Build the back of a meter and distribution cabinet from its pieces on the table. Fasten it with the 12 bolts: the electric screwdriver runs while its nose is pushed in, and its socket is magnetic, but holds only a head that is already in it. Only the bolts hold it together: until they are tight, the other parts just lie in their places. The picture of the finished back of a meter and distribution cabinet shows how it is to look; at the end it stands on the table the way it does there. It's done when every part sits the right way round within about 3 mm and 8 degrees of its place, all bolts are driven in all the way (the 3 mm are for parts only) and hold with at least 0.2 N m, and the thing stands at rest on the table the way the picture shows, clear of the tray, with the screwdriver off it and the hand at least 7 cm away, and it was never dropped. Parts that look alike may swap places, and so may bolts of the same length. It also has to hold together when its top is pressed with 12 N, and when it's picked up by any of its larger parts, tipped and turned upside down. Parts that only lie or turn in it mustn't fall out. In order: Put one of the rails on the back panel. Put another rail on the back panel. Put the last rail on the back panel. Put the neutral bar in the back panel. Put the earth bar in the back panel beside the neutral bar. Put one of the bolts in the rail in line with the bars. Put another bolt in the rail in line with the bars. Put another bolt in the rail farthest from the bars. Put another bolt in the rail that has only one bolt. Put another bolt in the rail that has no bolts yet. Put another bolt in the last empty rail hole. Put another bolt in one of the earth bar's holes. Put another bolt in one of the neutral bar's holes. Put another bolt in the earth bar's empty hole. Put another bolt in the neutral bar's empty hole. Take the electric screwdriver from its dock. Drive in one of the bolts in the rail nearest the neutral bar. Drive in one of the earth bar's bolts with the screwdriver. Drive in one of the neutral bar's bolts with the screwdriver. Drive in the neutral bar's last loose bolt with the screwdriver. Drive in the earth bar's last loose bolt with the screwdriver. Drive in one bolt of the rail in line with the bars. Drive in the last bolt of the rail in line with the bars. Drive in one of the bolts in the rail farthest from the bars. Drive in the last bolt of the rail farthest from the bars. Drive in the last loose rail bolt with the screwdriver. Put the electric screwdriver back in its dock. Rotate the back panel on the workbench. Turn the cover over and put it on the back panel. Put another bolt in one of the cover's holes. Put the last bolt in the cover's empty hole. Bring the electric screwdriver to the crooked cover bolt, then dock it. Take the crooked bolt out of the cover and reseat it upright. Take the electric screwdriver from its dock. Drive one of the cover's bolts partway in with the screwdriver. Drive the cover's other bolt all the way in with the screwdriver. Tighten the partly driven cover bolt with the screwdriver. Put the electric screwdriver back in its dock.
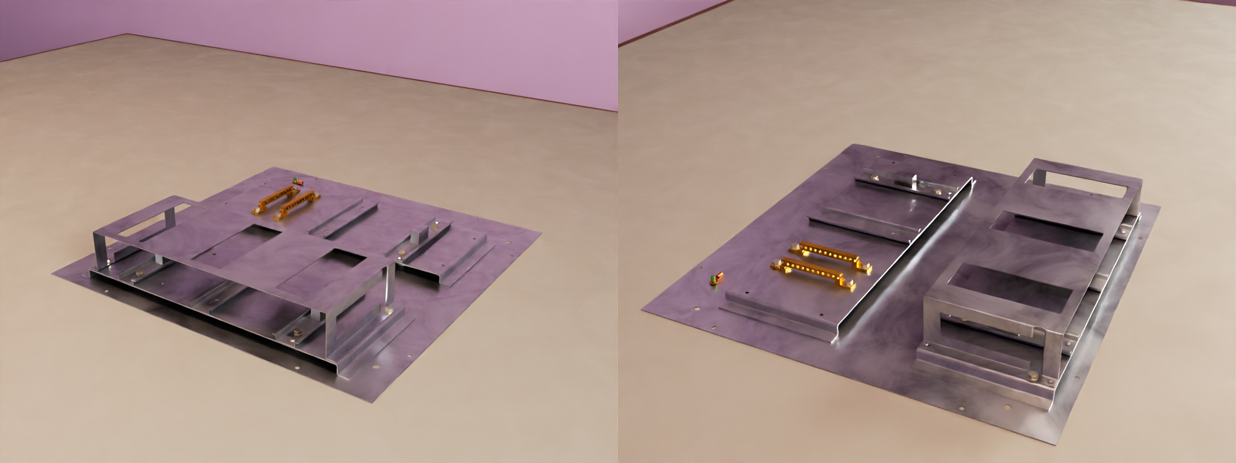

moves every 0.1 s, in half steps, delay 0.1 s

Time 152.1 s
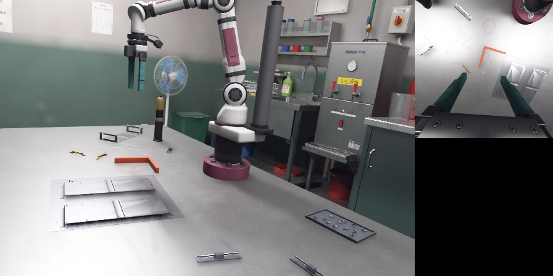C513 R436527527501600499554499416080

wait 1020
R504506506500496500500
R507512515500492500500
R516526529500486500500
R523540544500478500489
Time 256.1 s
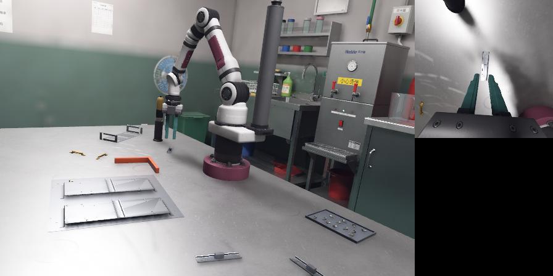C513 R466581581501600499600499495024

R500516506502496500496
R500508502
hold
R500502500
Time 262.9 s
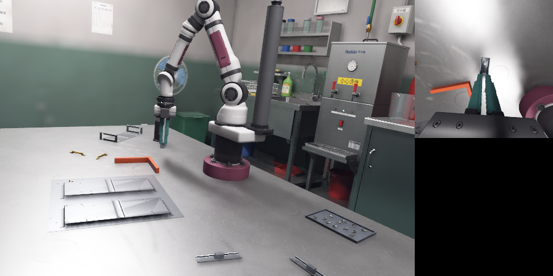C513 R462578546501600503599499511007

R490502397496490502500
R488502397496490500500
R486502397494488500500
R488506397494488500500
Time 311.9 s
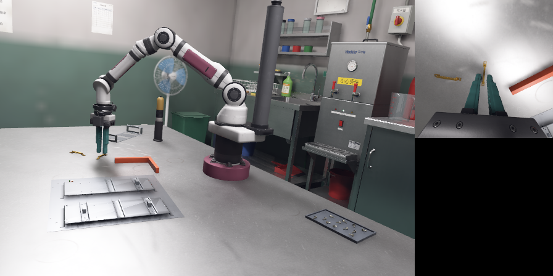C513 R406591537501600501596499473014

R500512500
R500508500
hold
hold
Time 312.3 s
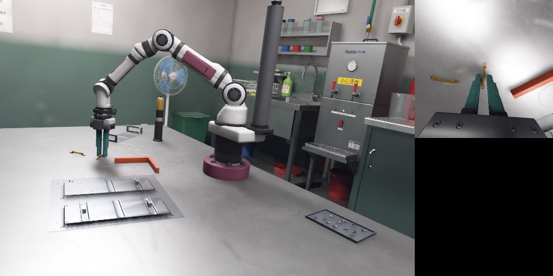C513 R406593537501600501596499473014

hold
R500500500500500500496
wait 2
R500500500500500500497
hold
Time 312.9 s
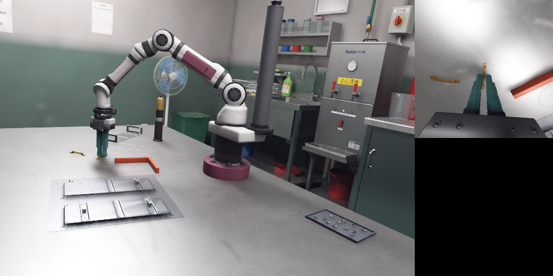C513 R406593537501600501596499473004

R500500500500500500497
hold
hold
R500500500500500500505
hold
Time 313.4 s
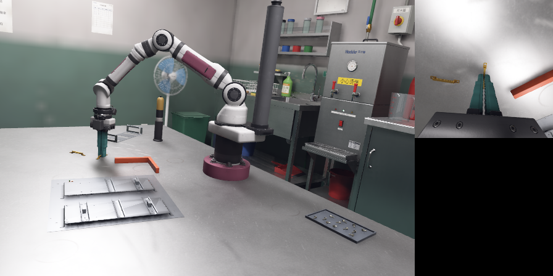C513 R406593537501600501596499473003

hold
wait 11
R500498500
R500494500
R500488500
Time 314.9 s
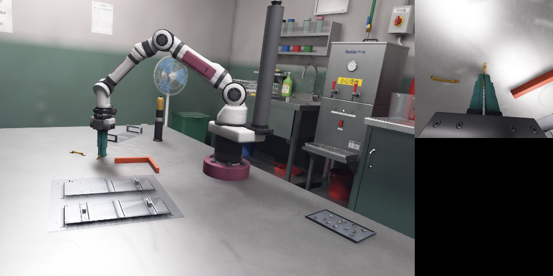C513 R406593537501600501596499473003

R500478498
R501470490500498500500
R506466474500494500500
R512468453500488498500
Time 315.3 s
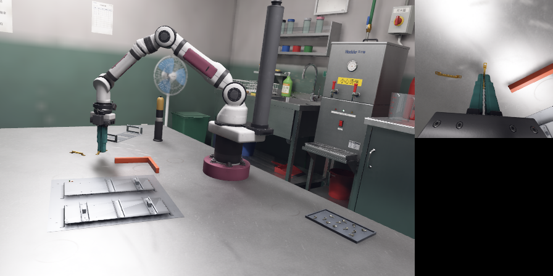C513 R406588535500600501597500475003

R517470431500484498500
R522474413498480500500
R523480407498478500500
R521484403498476498500
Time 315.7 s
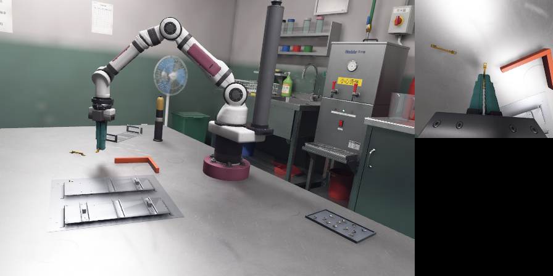C513 R411582519500600501599500488003

R519486401498474498500
R522490399498476500500
R522492397498476500500
R522498397498476498500
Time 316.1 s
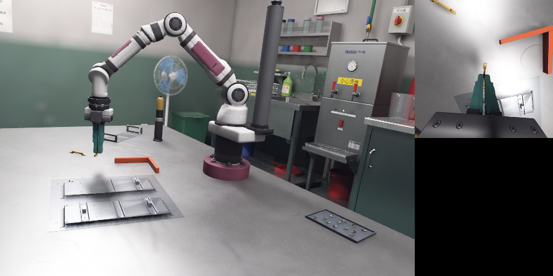C513 R415579501500600502600500504003

R520506399498476498500
R520514399496474500500
R522518399496474500500
R521520405498478500500
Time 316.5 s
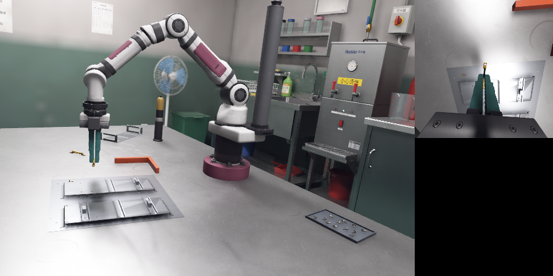C513 R420580476500600502597499525003

R518524417498480500500
R513526433498484500500
R507524458498490500500
R504520478
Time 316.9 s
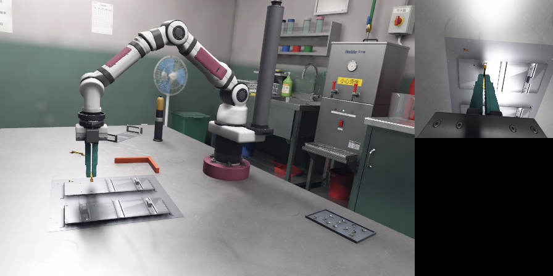C513 R424585460501600502593499537003

R501514492
R500508498
hold
hold
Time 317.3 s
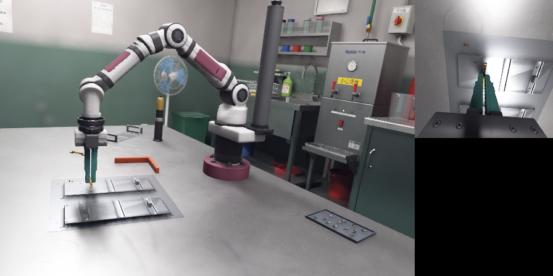C513 R424588458501600501592499538003

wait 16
R500502500
R500506500
R500508500
R500508500
R500508500498498500500
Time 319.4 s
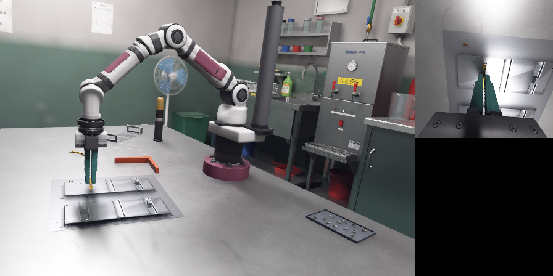C513 R424589458501600501592499538003

R500508500
R500506500500500500500
R500504500
R500504500
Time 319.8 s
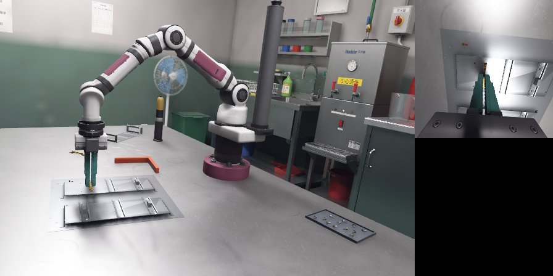C513 R424590458501600500592499539003

hold
hold
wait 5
R500502500500500500514
R500502500500500500511
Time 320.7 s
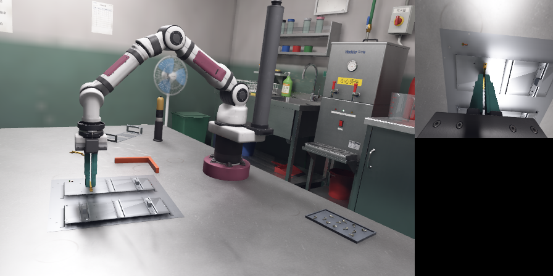C513 R424591458501600501592499539003

hold
hold
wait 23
R500498500
R500492500
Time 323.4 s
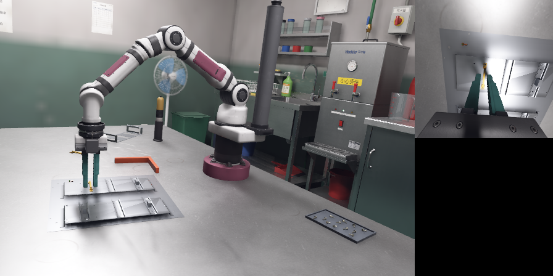C513 R424591458501600501592499539014

R500484502
R500476502
R495472508500506500500
R491468519500516500500
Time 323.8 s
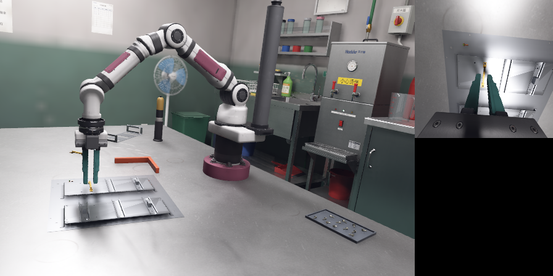C513 R424589459500600501592499539014

R483470535500530500500
R474478552500544500500
R467486568500556498500
R460490579500564498500
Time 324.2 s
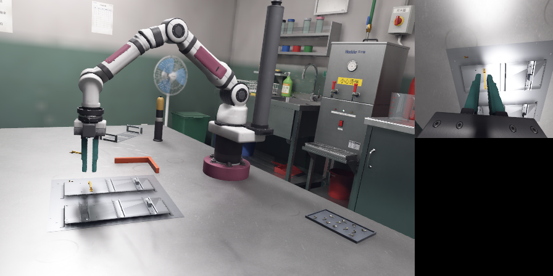C513 R420582466500600500598500518014

R458494583502566500500
R458496581502568500500
R458498577502568500500
R460498579502568500500
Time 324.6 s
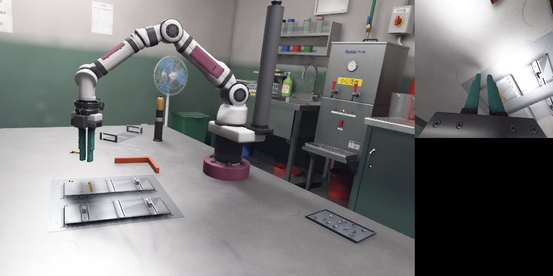C513 R411580483501600500595499469014

R460496581502568500500
R460498579500568502500
R458500579500566502500
R458504581502566500500
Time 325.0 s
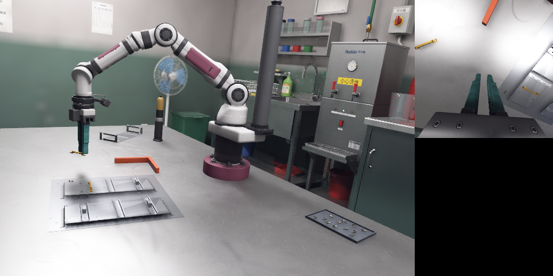C513 R402579499502600499572499430014

R458506581502568500500
R456508581502568502500
R456508579502568502500
R458508579502566500500
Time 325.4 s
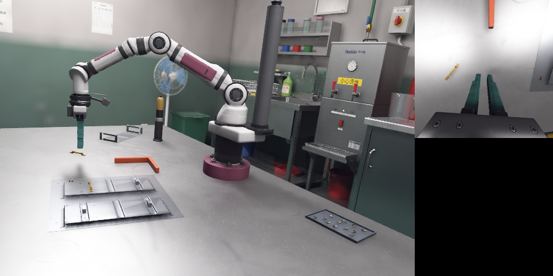C513 R391580519501600499521499402014

R462510575500562500500
R467514564502552502500
R474516548502538502500
R484516529502522502500
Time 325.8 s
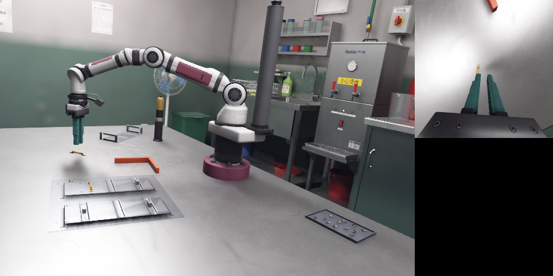C513 R383583536501600499475499403014

R489514515500510502500
R494510506
hold
R500502500
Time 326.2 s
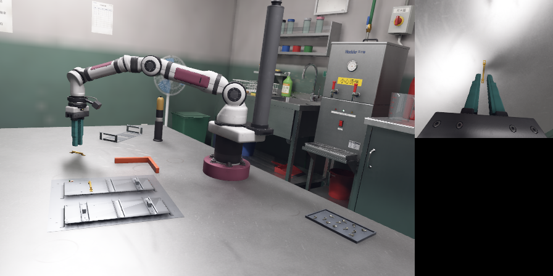C513 R381586541501600499465499406014

R500500500
hold
hold
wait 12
R500504500
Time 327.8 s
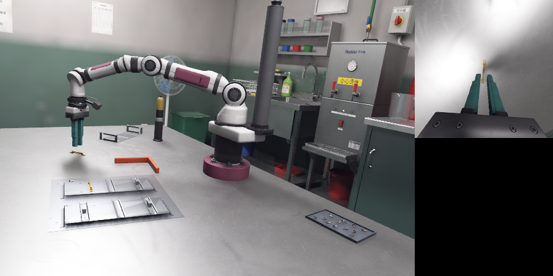C513 R381586541500600499465499406014

R500508500
R500516500
R500522502
R500524502
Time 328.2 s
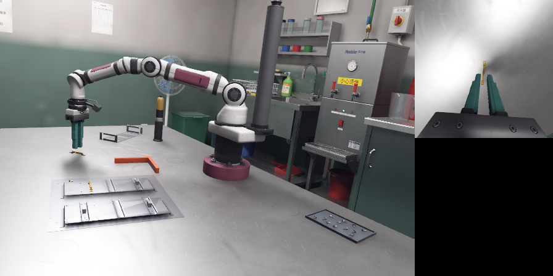C513 R381588541501600499465499406014

R500524500502500500500
R500518500
R500510500
R500506500
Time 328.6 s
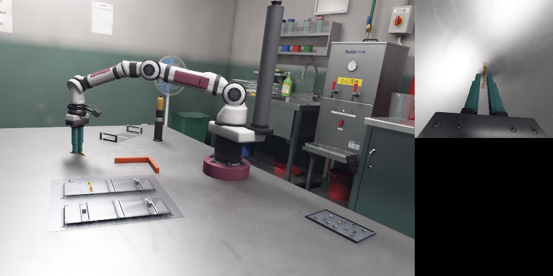C513 R381593541500600500465500406014

R500504500
hold
R500500500500500500496
hold
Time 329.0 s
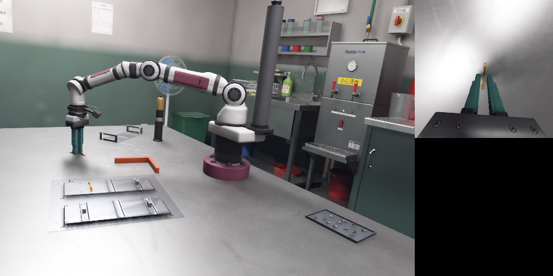C513 R381593541500600500465500406014

R500500500500500500496
R500500500500500500497
hold
R500500500500500500497
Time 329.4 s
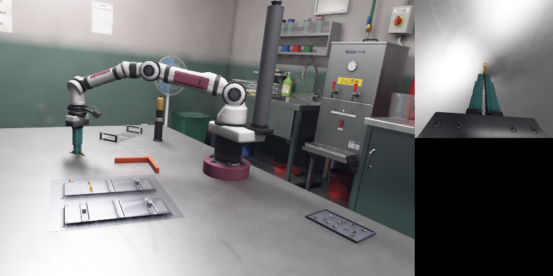C513 R381593541500600500465500406004

hold
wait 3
R500500500500500500505
hold
hold
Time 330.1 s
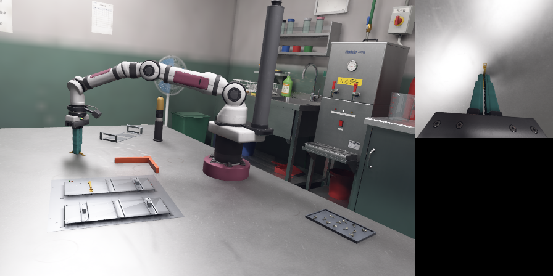C513 R381593541500600500465500406003

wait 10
R500496502
R500490502
R500482500
R502474496
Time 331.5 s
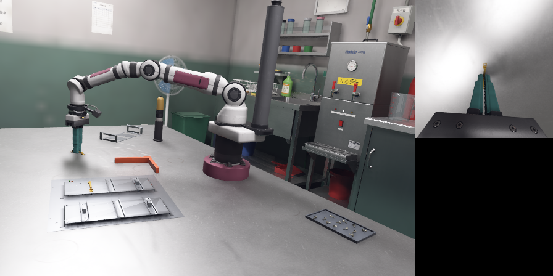C513 R381592541500600500465500406003

R505468486500504500500
R512466471500510500500
R524466452498516500500
R535470432498520500500
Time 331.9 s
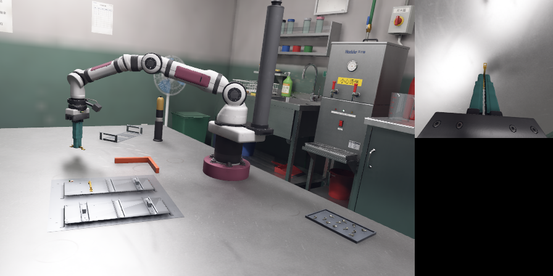C513 R382586538500600500462500408003

R542478415500522498500
R543484405500526498500
R541490401498526498500
R539492401496526498500
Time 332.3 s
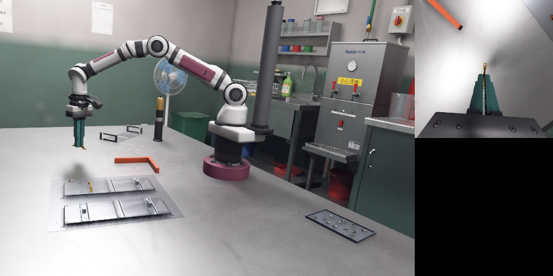C513 R389581524499600501449500414003

R537494402498528498500
R535496404498528500500
R535498404498526500500
R537498402498526498500
